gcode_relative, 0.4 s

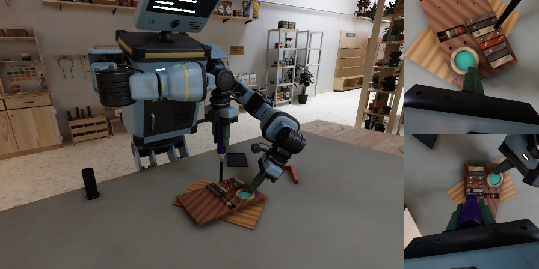R 436 11 203, -1 2 -100, 98 18 -1, 34. L 533 72 44, -34 -41 -84, -76 64 -1, 0. Base. Camera 1022 -445 472, -80 51 -31, 55 83 -3

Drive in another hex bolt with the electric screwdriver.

T1 G91 G1 X0.0 Y0.0 Z0.0 A0.0 B0.0 C0.0 S20.2
T2 G91 G1 X0.0 Y0.0 Z0.0 A0.0 B0.0 C0.0 S0.2
